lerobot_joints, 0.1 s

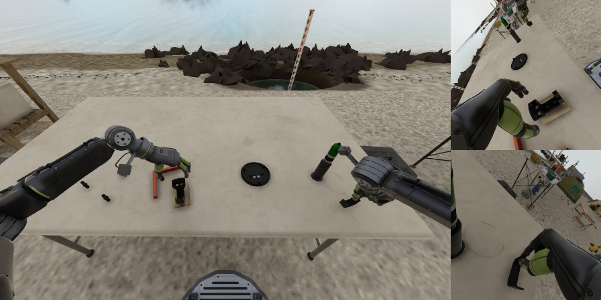R joints 30 75 -44 116 39 -100 114, 382 -474 62, 0 0 -100, 19 -98 0, 0, tips 16 40 124, 17 52 125, 6 45 63, -10 43 56, -22 42 51. L joints 53 54 -55 102 93 -68 -39, 453 185 98, 0 1 -100, -24 97 1, 72, tips 15 -3 125, 24 -90 126, 6 -90 125, -10 -40 66, -21 -39 59. Torso joints 372. Base. Head 0 45. Camera 104 -8 583, 71 0 -71, 0 -100 -1
{"right_j1.pos": 30.0, "right_j2.pos": 75.5, "right_j3.pos": -44.2, "right_j4.pos": 116.0, "right_j5.pos": 38.8, "right_j6.pos": -99.5, "right_j7.pos": 113.8, "right_grip.pos": 0, "right_thumb_x.pos": 15.6, "right_thumb_y.pos": 39.9, "right_thumb_z.pos": 123.9, "right_index_x.pos": 17.1, "right_index_y.pos": 52.1, "right_index_z.pos": 125.1, "right_middle_x.pos": 6.1, "right_middle_y.pos": 45.0, "right_middle_z.pos": 62.7, "right_ring_x.pos": -10.4, "right_ring_y.pos": 43.1, "right_ring_z.pos": 55.8, "right_little_x.pos": -22.1, "right_little_y.pos": 42.2, "right_little_z.pos": 50.9, "left_j1.pos": 53.1, "left_j2.pos": 54.2, "left_j3.pos": -54.8, "left_j4.pos": 102.1, "left_j5.pos": 93.0, "left_j6.pos": -68.1, "left_j7.pos": -39.3, "left_grip.pos": 75, "left_thumb_x.pos": 15.0, "left_thumb_y.pos": -3.3, "left_thumb_z.pos": 124.6, "left_index_x.pos": 24.0, "left_index_y.pos": -90.1, "left_index_z.pos": 125.5, "left_middle_x.pos": 6.5, "left_middle_y.pos": -90.2, "left_middle_z.pos": 125.5, "left_ring_x.pos": -9.7, "left_ring_y.pos": -40.4, "left_ring_z.pos": 66.1, "left_little_x.pos": -21.4, "left_little_y.pos": -39.3, "left_little_z.pos": 59.2, "t1.pos": 371.8, "forward.pos": 0.0, "left.pos": 0.0, "turn_left.pos": 0.0, "pan.pos": 0.0, "tilt.pos": 45.0}

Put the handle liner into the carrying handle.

{"right_j1.pos": 30.4, "right_j2.pos": 75.2, "right_j3.pos": -44.1, "right_j4.pos": 116.4, "right_j5.pos": 38.9, "right_j6.pos": -100.3, "right_j7.pos": 113.8, "right_grip.pos": 0, "right_thumb_x.pos": 17.1, "right_thumb_y.pos": 50.1, "right_thumb_z.pos": 119.8, "right_index_x.pos": 18.4, "right_index_y.pos": 42.4, "right_index_z.pos": 121.1, "right_middle_x.pos": 6.1, "right_middle_y.pos": 44.7, "right_middle_z.pos": 63.2, "right_ring_x.pos": -10.6, "right_ring_y.pos": 43.4, "right_ring_z.pos": 55.5, "right_little_x.pos": -21.7, "right_little_y.pos": 42.2, "right_little_z.pos": 51.1, "left_j1.pos": 52.7, "left_j2.pos": 54.7, "left_j3.pos": -54.5, "left_j4.pos": 101.9, "left_j5.pos": 93.5, "left_j6.pos": -68.0, "left_j7.pos": -40.0, "left_grip.pos": 75, "left_thumb_x.pos": 15.0, "left_thumb_y.pos": -3.6, "left_thumb_z.pos": 124.6, "left_index_x.pos": 23.9, "left_index_y.pos": -90.8, "left_index_z.pos": 125.5, "left_middle_x.pos": 6.4, "left_middle_y.pos": -90.4, "left_middle_z.pos": 125.5, "left_ring_x.pos": -9.7, "left_ring_y.pos": -40.6, "left_ring_z.pos": 65.6, "left_little_x.pos": -21.3, "left_little_y.pos": -39.5, "left_little_z.pos": 59.3, "t1.pos": 371.8, "forward.pos": -3.7, "left.pos": 32.9, "turn_left.pos": -0.2, "pan.pos": 0.0, "tilt.pos": 45.0}
